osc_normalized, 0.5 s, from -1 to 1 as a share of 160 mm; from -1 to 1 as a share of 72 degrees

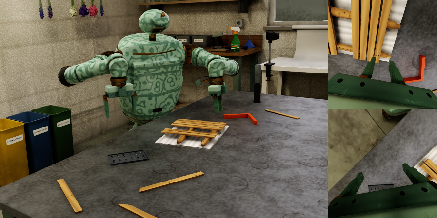R 532 -340 891, 0 0 -100, 0 100 0, 110. L 614 107 852, 7 4 -100, -62 78 -1, 38. Base. Camera 1982 -824 1314, -87 41 -26, 44 90 -4

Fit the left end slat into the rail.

[0.000, 0.000, 0.000, 0.000, 0.000, 0.000, -1.00, 0.067, 0.652, -0.011, 0.010, -0.024, -0.109, 0.23, 0.000, 0.000, 0.000]
